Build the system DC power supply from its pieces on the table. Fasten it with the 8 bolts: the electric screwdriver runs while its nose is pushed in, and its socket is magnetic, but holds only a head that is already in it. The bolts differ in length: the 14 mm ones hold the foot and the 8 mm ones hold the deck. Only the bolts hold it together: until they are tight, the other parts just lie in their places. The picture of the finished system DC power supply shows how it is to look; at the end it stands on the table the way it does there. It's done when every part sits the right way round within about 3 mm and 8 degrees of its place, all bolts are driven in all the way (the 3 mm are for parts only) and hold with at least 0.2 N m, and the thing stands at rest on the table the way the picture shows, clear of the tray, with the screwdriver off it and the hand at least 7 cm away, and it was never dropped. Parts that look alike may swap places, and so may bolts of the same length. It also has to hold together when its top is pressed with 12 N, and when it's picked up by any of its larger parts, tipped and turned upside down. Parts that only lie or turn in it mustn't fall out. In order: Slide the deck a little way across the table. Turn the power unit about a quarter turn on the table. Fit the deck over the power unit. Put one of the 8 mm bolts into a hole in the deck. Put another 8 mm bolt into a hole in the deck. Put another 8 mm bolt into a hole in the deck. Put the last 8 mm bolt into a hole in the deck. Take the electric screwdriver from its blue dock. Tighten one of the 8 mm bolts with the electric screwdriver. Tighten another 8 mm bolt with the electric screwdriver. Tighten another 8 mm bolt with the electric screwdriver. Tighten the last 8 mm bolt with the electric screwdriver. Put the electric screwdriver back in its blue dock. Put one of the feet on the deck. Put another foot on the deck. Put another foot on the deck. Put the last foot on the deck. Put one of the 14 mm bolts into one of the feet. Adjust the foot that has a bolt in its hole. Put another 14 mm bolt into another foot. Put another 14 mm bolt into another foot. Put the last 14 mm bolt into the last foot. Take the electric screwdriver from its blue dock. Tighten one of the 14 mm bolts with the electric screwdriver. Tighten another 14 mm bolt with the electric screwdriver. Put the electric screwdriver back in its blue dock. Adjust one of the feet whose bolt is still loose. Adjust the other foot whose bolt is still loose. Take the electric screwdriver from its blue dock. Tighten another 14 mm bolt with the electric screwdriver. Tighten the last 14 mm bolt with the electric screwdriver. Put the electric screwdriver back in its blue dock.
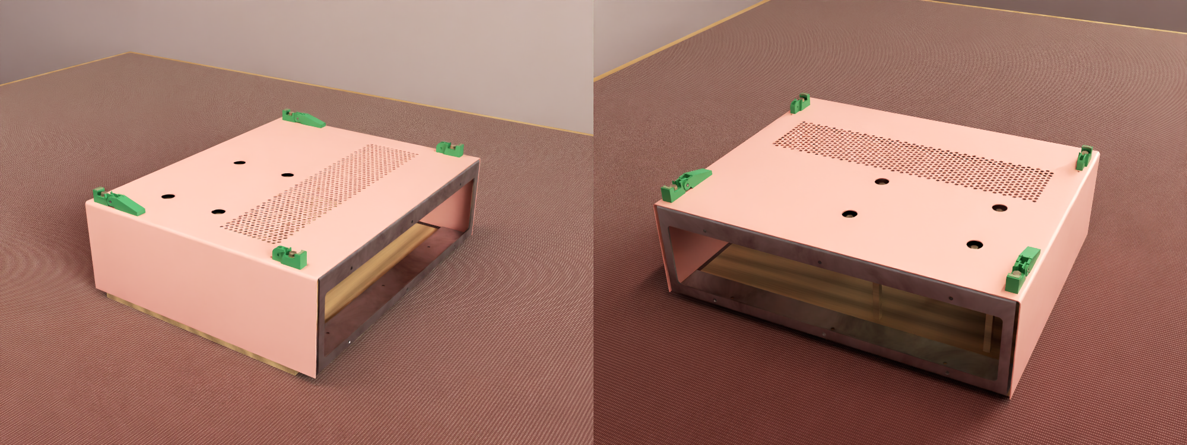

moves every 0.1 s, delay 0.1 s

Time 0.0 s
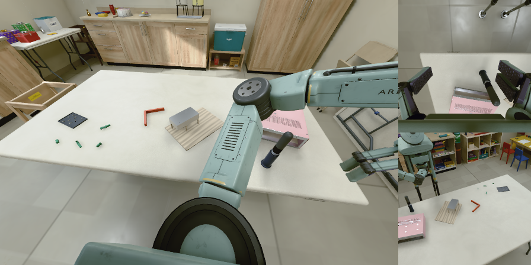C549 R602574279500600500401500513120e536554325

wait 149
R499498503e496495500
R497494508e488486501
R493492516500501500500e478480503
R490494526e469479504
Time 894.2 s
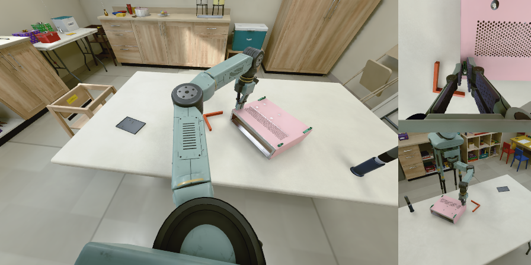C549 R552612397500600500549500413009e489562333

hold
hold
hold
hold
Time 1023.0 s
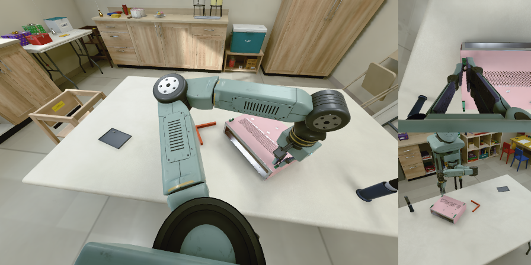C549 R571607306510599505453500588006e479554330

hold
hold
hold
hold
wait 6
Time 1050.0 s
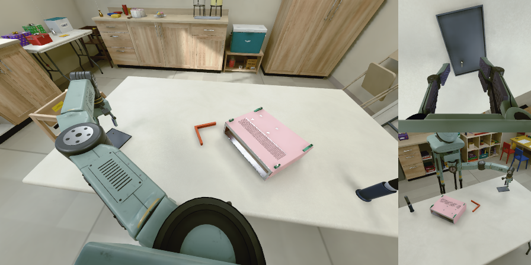C549 R378624370496600494446493416063e425568294

R517467512517480486500
R515460511516479485493
R513455510515479484500
R510453507515479484500
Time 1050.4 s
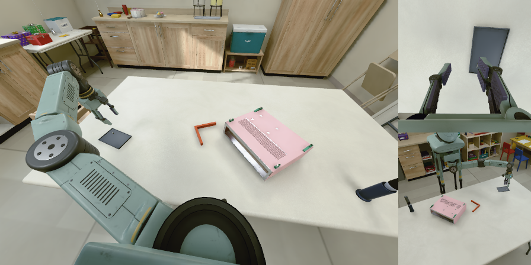C549 R385608375514597520475523406054e420564284

R506452502513480484500
R503451498512481484497
R501450495511481483500
R497451492509481482500
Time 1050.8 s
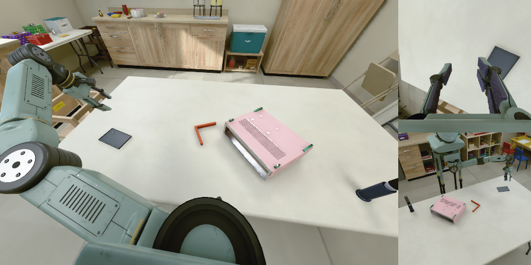C549 R388587376526586544512543410051e416561273

R493452490508481481500
R490456489507480481495
R486463487504479480500
R482472487501479479500
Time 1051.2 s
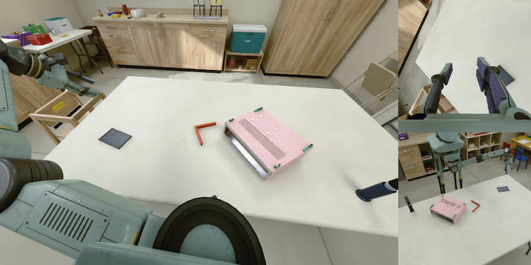C549 R384566371532571562550543425046e414558266

R479485490499479479500
R478499494495478480495
R479513498491478481500
R481524502488479482497
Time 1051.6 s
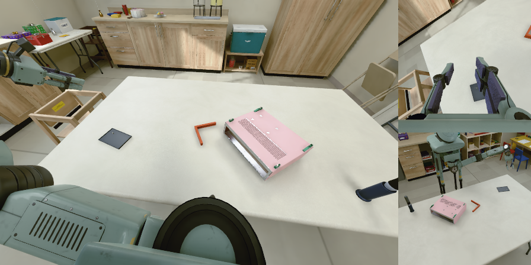C549 R375561367531565570582518446041e414558265

R483535504485479484500
R486542506483479486500
R490545508482479489500
R494548509480479491495
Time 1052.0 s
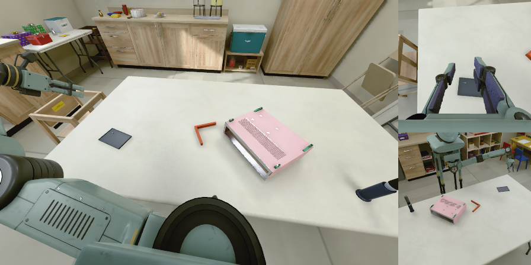C549 R368577369526573563596487475038e416560272

R497546508479479493500
R501542508479478495497
R505539508479477497500
R508539508479477499500
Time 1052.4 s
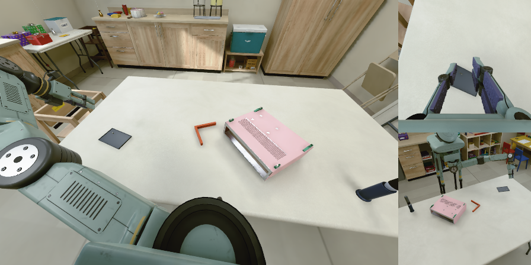C549 R368597372517588545596475513030e419561282

R512539506480476500500
R515539502482475500500
R515540497483475500500
R514540492484476501500
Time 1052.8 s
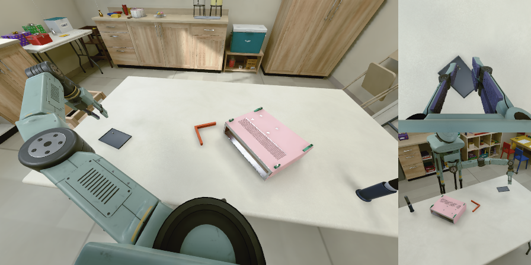C549 R373615374505598521583484553030e422565288

R512535488486478501500
R508529485489481501500
R505520488493487500500
R503513493495492500500
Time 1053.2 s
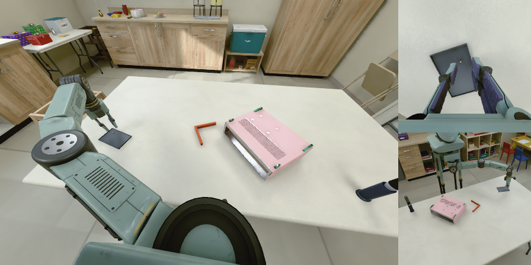C549 R378629369500600503563498578030e421568288

hold
R501501500
R500500499500500500500
hold
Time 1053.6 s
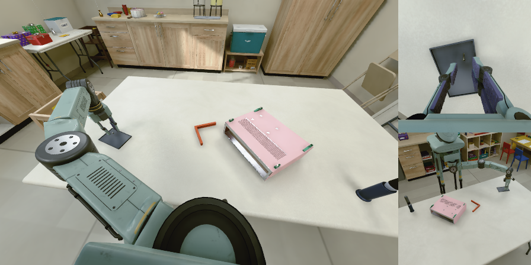C549 R379631368500600500559500581030e422568288

hold
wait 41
R500500500500500500490
R499503501
R497507502500500500483
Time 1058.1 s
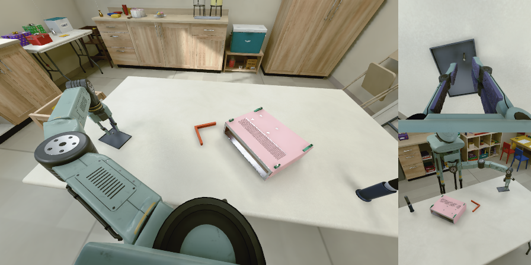C549 R378632368500600500559500581022e422569289

R496510502
R497511501
R498509501500501500500
R499507501
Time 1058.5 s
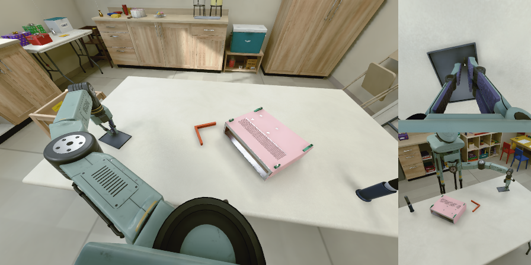C549 R377636368500600500559500581013e423571291

R500504501
R500502500
R500502500500500500494
hold
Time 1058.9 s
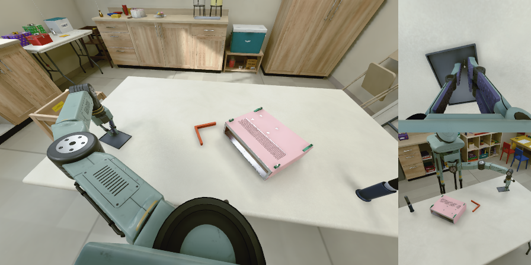C549 R377637369500600500559500580011e423572291

hold
hold
hold
R500502499500500500497
hold
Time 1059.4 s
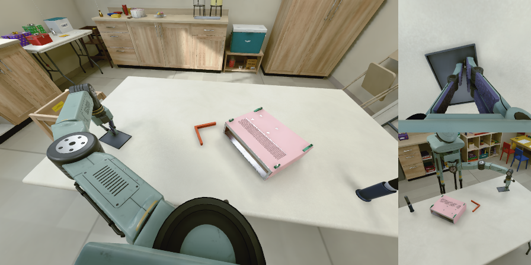C549 R377637369500600500559500580006e423572291

hold
hold
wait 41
R500500500
R500495500
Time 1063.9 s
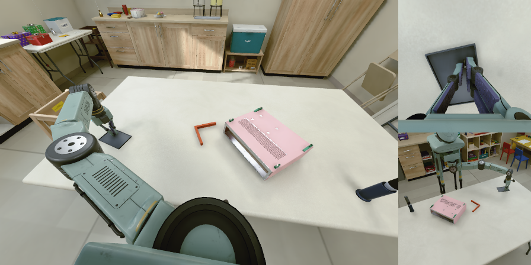C549 R377637369500600500559500580006e423572291

R499487500
R499476500
R499468500
R501462500
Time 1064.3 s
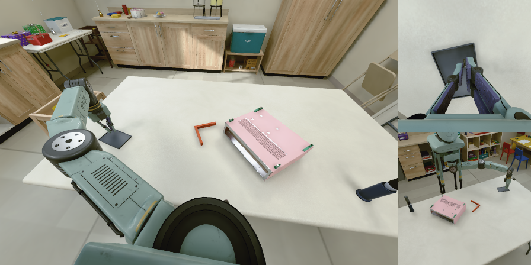C549 R377628369500600500559500580006e423567291

R501460499
R500464498
R500473499
R500481500
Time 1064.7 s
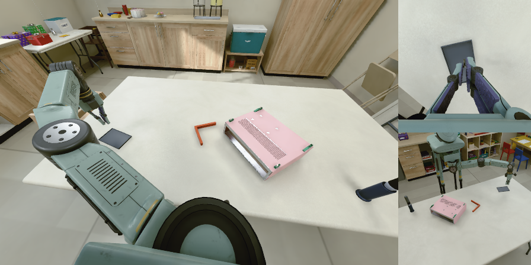C549 R377612368500600500559500580006e425560292

R500488501
hold
hold
hold
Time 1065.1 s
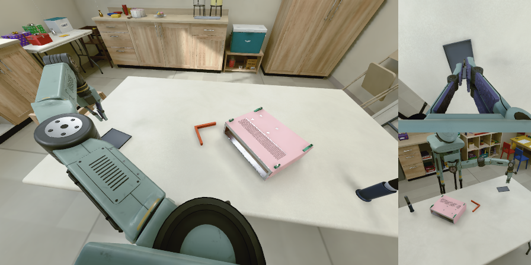C549 R377609368500600500559500580006e426559293

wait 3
R502500502500501500500
R509500509500505500500
R523499521500513500500
R542500534500524500500
